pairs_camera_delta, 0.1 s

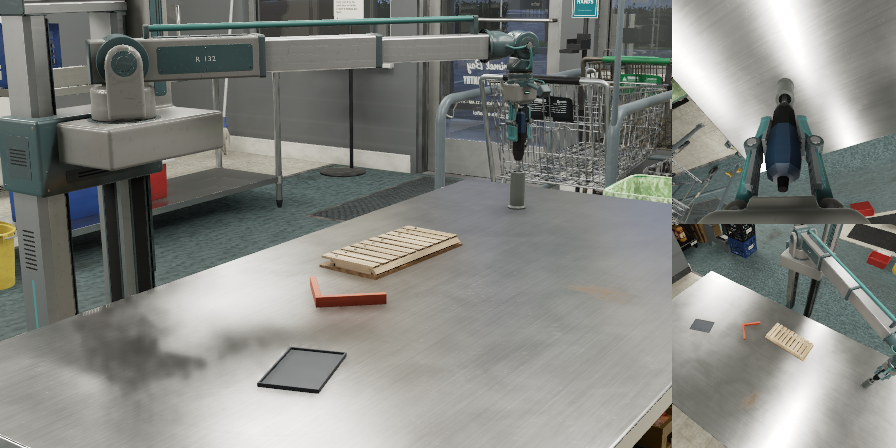R 472 -231 2423, 3 97 26, -86 16 -49, 30. Base. Camera 578, -1 -97 -25

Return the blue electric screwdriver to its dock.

position x=-1 y=+25 z=+5 grip=-10
